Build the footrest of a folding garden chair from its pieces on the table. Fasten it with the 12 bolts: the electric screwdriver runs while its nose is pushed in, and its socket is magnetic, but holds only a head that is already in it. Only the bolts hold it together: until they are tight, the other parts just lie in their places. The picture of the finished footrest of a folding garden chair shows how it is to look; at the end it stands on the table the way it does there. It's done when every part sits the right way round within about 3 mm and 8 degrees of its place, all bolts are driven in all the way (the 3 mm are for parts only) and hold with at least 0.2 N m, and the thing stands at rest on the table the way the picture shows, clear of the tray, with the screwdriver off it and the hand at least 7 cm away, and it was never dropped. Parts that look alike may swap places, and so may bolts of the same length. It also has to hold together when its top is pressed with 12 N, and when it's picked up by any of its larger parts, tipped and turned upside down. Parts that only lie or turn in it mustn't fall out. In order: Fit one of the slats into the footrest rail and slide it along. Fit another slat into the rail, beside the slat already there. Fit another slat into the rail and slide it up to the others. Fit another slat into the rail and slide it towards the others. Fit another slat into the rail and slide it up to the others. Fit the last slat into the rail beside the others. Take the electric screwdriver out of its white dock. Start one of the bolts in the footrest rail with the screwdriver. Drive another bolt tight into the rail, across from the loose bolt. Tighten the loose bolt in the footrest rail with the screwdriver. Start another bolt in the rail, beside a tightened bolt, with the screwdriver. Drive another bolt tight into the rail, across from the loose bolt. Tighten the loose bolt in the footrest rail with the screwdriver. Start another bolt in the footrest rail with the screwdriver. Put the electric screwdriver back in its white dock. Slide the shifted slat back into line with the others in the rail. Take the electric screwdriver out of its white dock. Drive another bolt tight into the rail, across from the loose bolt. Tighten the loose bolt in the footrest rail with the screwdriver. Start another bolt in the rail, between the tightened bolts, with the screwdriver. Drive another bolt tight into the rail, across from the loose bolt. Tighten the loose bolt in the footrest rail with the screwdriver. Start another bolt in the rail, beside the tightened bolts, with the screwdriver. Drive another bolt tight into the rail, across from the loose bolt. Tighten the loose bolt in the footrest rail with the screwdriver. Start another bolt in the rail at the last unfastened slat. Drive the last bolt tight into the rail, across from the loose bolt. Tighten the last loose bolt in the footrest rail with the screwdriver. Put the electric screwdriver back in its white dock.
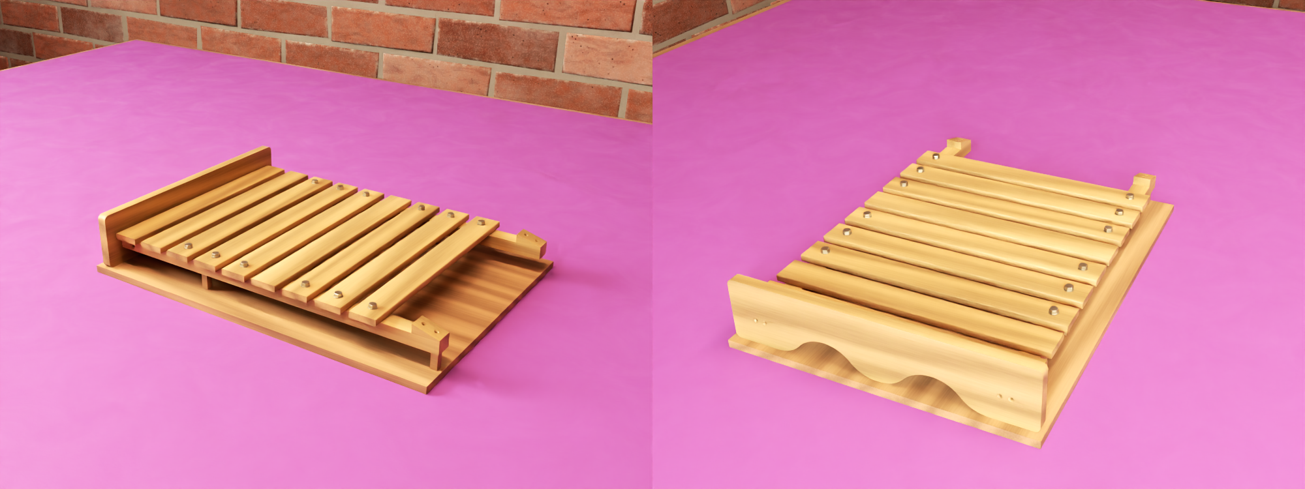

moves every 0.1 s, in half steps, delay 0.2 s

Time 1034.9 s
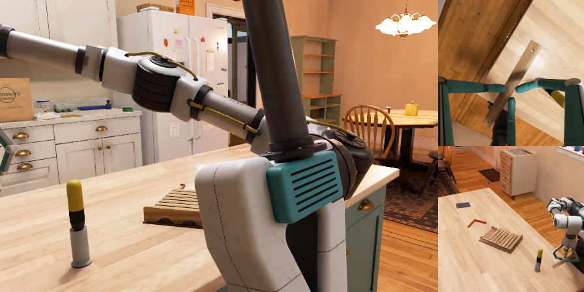C511 R385546402500600499566501575022t500481667i514509666m486509666e468497428

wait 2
B501499500
B503492500
B506480500
B510466501
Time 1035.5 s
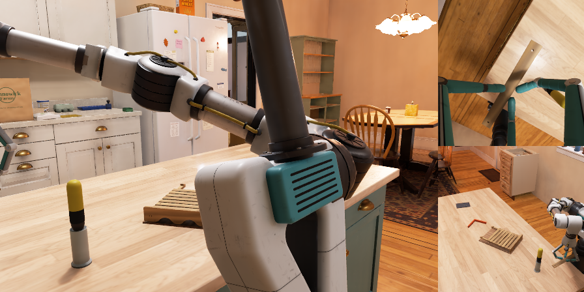C511 R385546402500600499566501575022t500481667i514509666m486509666e468497429

B513454501
B516446500
B517442500
B518441500
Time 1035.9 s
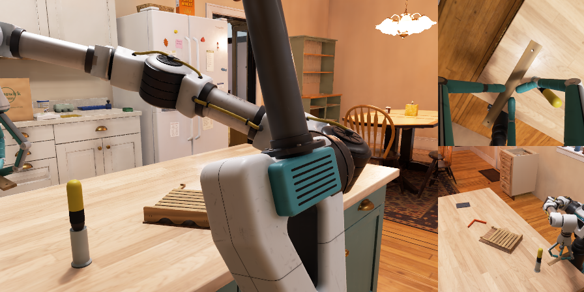C511 R392546416500600500566500575022t500481667i514509666m486509666e479496449

B518443501
B518447501
B516451500
B513456500
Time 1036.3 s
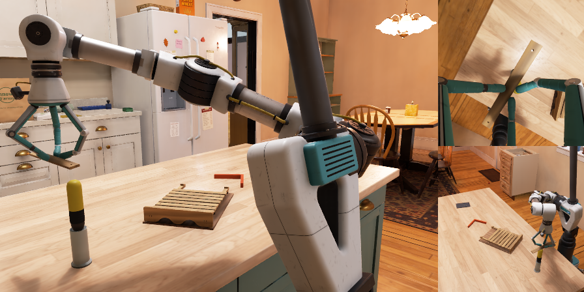C511 R406545439499600498566502575022t500481667i514509666m487509666e487497463

B510465500
B506477500
hold
hold
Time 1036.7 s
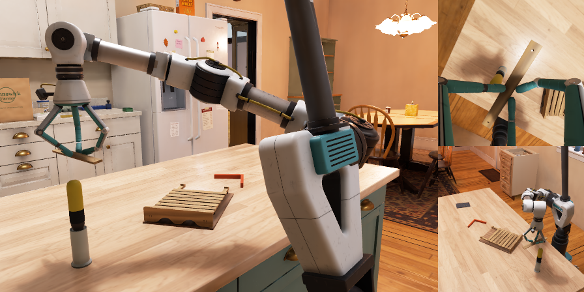C511 R414546456499600499566501575022t500481667i514509666m487509666e496497482

hold
hold
hold
hold
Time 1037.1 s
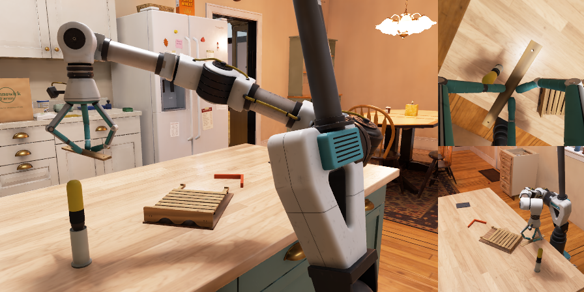C511 R413547454500600500566500575022t500481667i514509666m487509666e495498479

hold
hold
hold
hold
